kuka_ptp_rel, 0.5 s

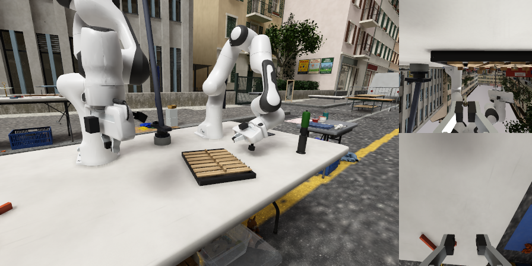R joints -36 -9 32 151 7 36 70, 482 -402 191, 0 0 -100, 99 17 0, 30. L joints -29 24 30 145 55 62 20, 393 201 88, -34 -84 -42, 93 -38 0, 6. Camera 1008 -524 355, -76 61 -25, 62 78 2

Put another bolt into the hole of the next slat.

L: PTP_REL {A1 1.75, A2 7.66, A3 0.77, A4 -3.35, A5 2.47, A6 -0.57, A7 -2.05}
L: GRIP(5.7)
